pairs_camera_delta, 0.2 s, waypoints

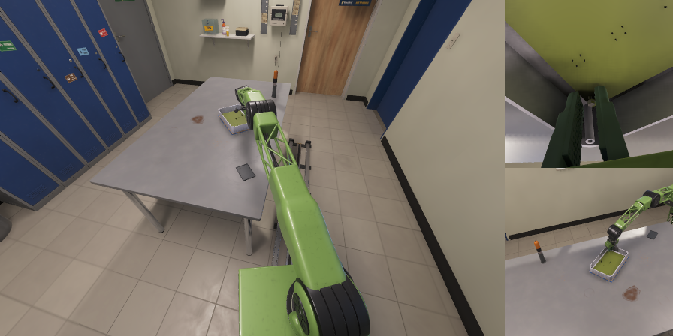R -14 -337 1325, 20 66 73, -12 -72 68, 16. Base. Head -4 46. Camera 745, 0 -69 -72

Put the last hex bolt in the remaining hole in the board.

position x=+0 y=-8 z=-7 rotation rx=+0.1 ry=-0.2 rz=-0.1 | base forward=+1 left=+0 turn_left=+0.0
